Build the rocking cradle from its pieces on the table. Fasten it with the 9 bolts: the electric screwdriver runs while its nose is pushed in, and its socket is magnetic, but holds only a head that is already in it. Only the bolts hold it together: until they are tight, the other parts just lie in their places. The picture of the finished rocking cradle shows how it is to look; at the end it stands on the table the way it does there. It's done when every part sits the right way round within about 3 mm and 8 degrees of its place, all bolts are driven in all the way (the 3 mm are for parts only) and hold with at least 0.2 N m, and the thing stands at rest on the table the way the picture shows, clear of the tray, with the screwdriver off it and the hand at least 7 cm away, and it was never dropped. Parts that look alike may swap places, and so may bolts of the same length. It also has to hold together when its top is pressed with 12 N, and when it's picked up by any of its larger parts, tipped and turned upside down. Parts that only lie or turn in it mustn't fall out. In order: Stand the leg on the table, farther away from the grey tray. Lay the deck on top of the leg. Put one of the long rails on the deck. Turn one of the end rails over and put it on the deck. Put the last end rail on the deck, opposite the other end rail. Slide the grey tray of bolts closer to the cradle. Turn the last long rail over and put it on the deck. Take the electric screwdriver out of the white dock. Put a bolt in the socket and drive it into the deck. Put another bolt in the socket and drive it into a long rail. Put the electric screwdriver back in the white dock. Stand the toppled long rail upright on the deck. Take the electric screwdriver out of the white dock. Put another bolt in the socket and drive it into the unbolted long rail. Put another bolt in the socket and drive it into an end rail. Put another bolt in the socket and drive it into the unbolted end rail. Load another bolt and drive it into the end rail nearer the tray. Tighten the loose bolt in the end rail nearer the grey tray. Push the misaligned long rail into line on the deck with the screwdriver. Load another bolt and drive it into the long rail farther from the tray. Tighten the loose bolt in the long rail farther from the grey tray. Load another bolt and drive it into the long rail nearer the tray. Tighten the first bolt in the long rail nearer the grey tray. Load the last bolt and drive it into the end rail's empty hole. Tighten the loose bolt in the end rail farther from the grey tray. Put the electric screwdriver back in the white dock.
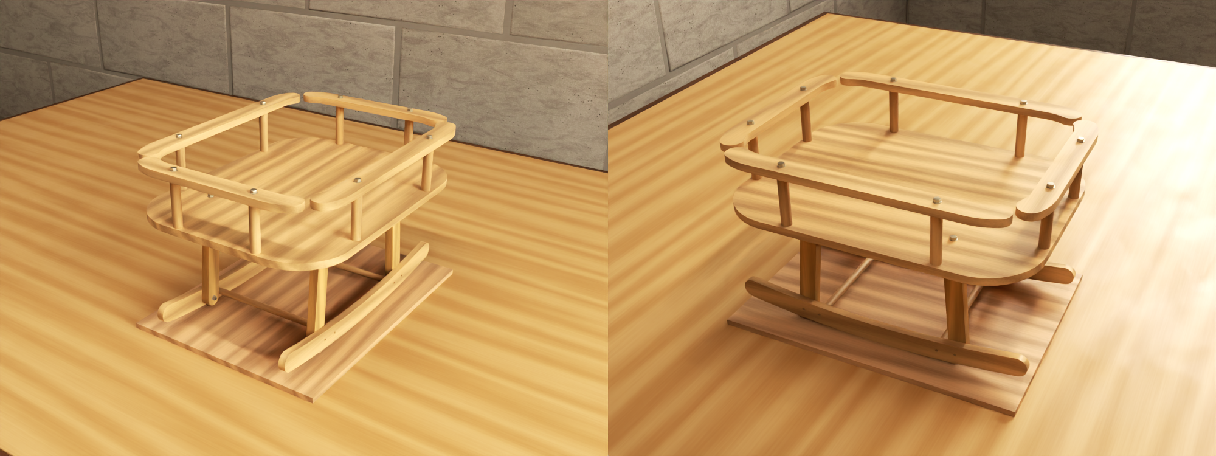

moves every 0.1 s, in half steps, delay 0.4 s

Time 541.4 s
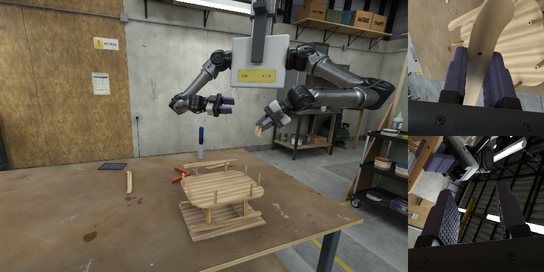C515 R530519467592500461527430565042e457529560 L554539440434569530564573475021e664502442

L505534490458552495500
L505534493459554494500
L503534492461554493500
L505538490462556494500
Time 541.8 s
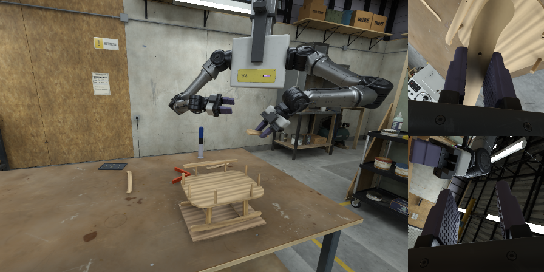C515 R530519467592500461527430565042e457529560 L554545438444579526551557435021e660500440

L503538489465558491500e471490486
L502538490466558490500
L502536493469560490500
L503538494471562489500
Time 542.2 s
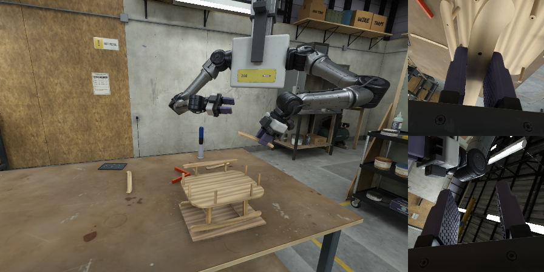C515 R530519467592500461527430565042e457529560 L555553436458589519515528405021e655500438

L505536493475562488500
L503536492477562486500
L505538493478562485500
L506538495481562485500
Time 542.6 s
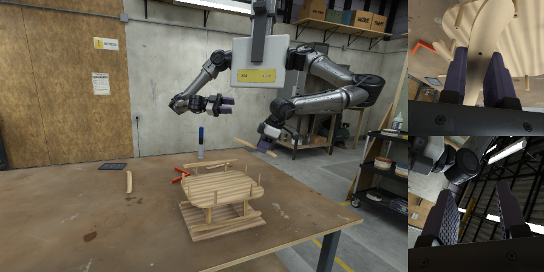C515 R530519467592500461527430565042e457529560 L556561434471595513472505404021e649499435

L506538495484562485500e462492491
L507538496485562484500
L504532496489552485500
L500524497495536488500
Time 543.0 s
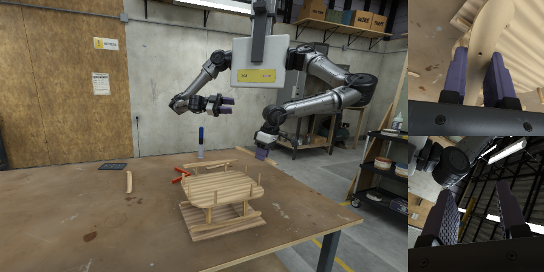C515 R530519467592500461527430565042e457529560 L556570432486599507432496427021e641498433

L499514499497520494500
hold
hold
hold
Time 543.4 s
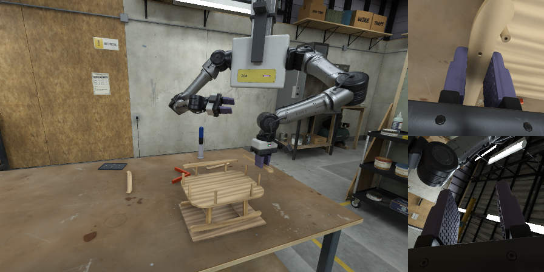C515 R530519467592500461527429565042e457529560 L557577432499600501408499461021e633498432

hold
hold
hold
hold
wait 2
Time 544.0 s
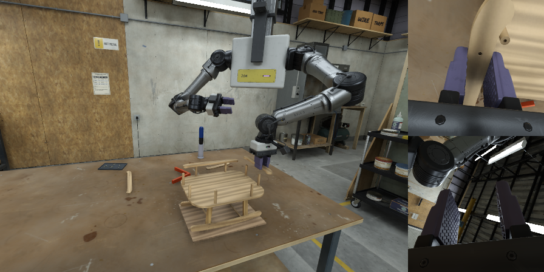C515 R530519467592500461527430565042e457529560 L557578431501600500406501466021e631498432

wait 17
L493500495
L482502489499500501500
L475504485498502504500
L474506486
L482508489500500503500
L490510495
L499510499
L500506500
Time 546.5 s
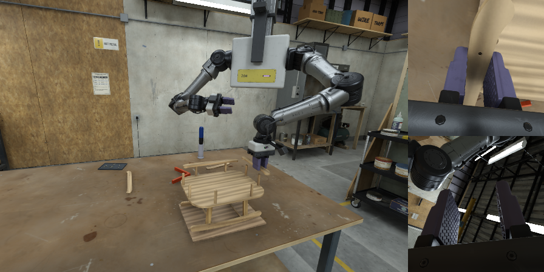C515 R530519467592500461527430565042e457529560 L554579430499600500406499467021e629498432

hold
hold
hold
hold
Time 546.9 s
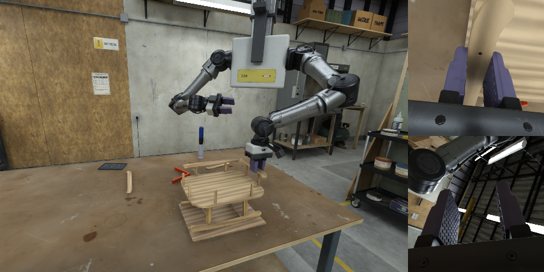C515 R530519467592500461527429565042e457529560 L552581428498600500406498467021e626500433

hold
L501502499
L501504499
L503506500
hold
L500502500
hold
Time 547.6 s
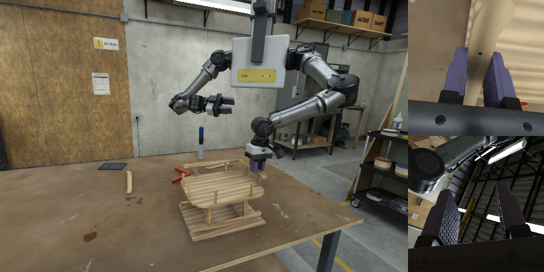C515 R530519467592500461527430565042e457529560 L552581428498600500406498467021e626500433

hold
hold
hold
hold
hold
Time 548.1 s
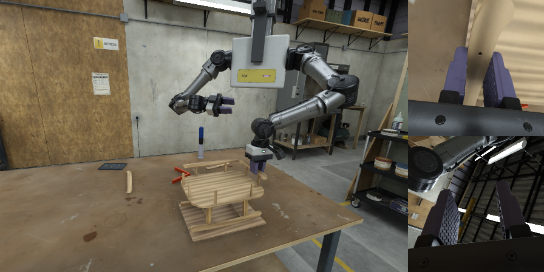C515 R530519467592500461527430565042e457529560 L552582428498600500406498467021e626500433

L500500503
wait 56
L500500500500500500519
hold
hold
hold
hold
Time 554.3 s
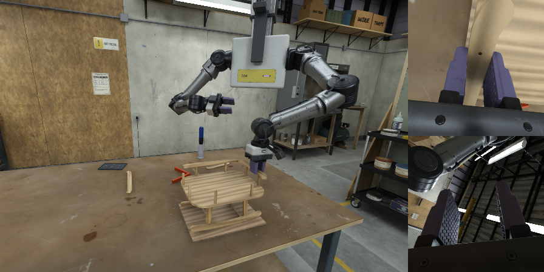C515 R530519467592500461527430565042e457529560 L552582428498600500406498467021e626500433

hold
L500498500
L500482500
L500462500
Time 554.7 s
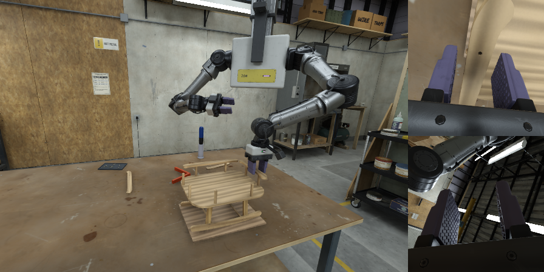C515 R530519467592500461527430565042e457529560 L552582428498600500406498467040e626500433

L503442500
L506430500
L503436500
L501454499500500500500e506470489
L499476501
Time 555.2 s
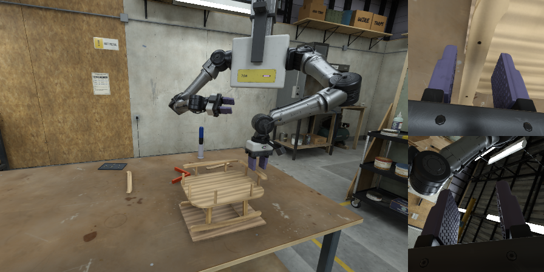C515 R530519467592500461527430565042e457529560 L552576428498600499406498467040e627498432

hold
L500500500
hold
hold
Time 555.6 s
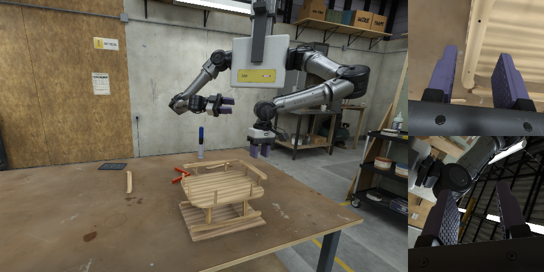C515 R530519467592500461527430565042e457529560 L552564428498600499406497467040e630491430

B500500499
B500501492
B501502481
B503502468
B504503455
B504505445
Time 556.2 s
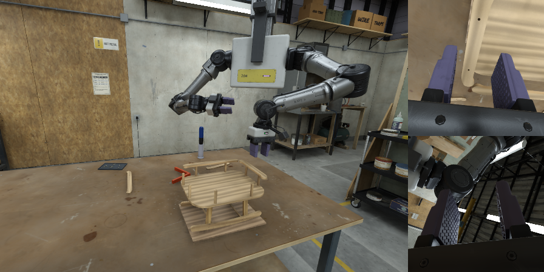C515 R530519467592500461527430565042e457529560 L552564428498600499406498467040e630491429

B505506436
B506507430
B506507425
B505507424
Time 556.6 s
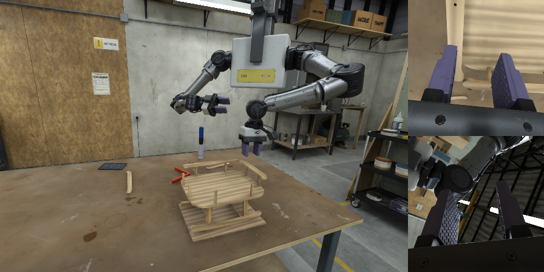C515 R523519470588500453533430563042e458529569 L542564430498600500403498476040e620491424

B504508424
B504508427
B503507432
B502506440
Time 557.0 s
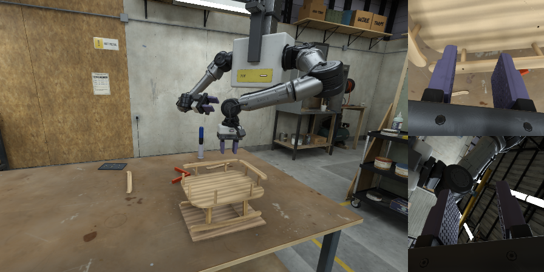C515 R509519480577500436545430555042e466529590 L520564436498600500400498496040e595491415

B502506449
B501505460
B501503472
B501501485
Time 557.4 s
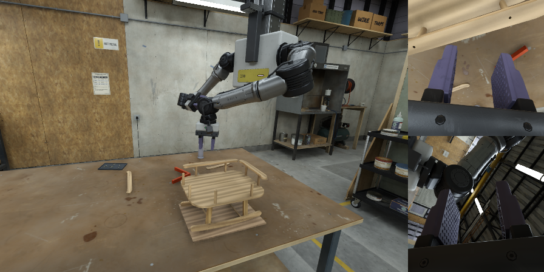C515 R497519493561500421556430543042e480529610 L498564449498600501402498518040e567491411

B500501492
B500502488
B500503476
B501504463
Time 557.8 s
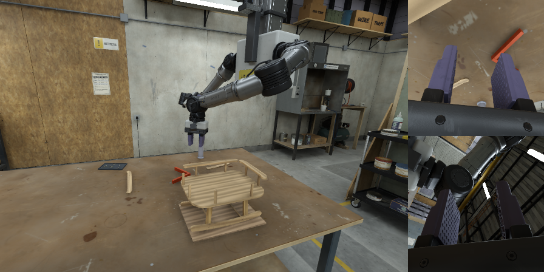C515 R493520502551500414561429536042e490529620 L488564458498600501405498530040e551491412

B501506451
B501507441
B501508433
B500509427
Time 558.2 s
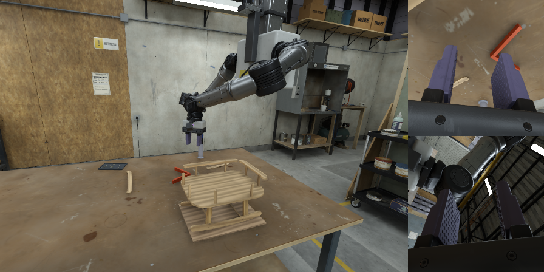C515 R492519505547500412563430533042e494529624 L485564461498600501406498534040e546491413

B499510424
B499510424
B499509426
B498509429
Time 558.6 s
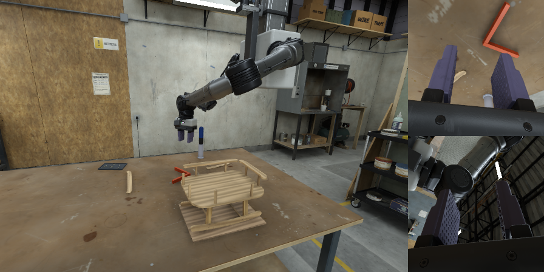C515 R488519518531500405567430522042e510529635 L474564476498600501413498550040e526491418

B498508435
B498507444
B498505455
B498503466
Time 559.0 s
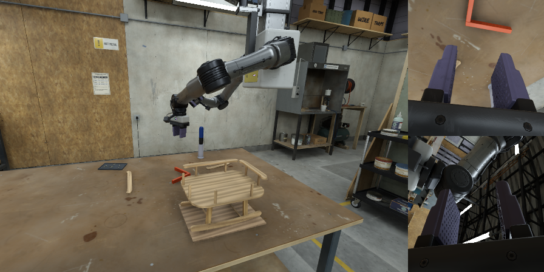C515 R488519534512500401570429508042e536529645 L465564496499600502425498566040e502491430

B499502478
hold
hold
hold
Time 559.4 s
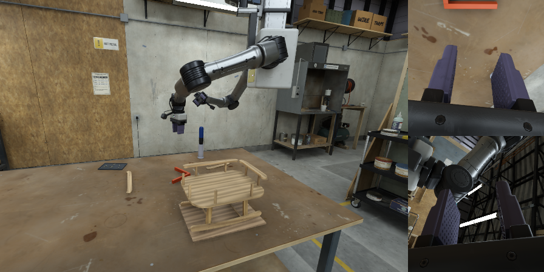C515 R491519550492500400571430494042e557529648 L461564517499600502439498580040e487491443

hold
hold
hold
hold
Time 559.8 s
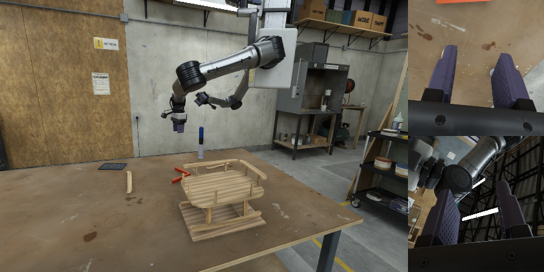C515 R492519553488500401570430491042e561529649 L461564521499600502443498582040e483491446

hold
hold
hold
hold
hold
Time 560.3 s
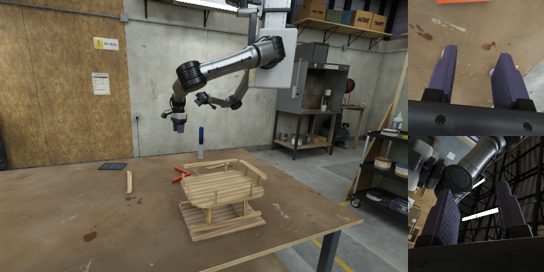C515 R492519553488500401570430491042e561529649 L461564521499600502443498582040e484491446

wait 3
L501498501500500500505
L513488505
L528480510500502500500
L549500518
L567528523499502499500
L580550525499504499500
L580558525
L574564519499502499500
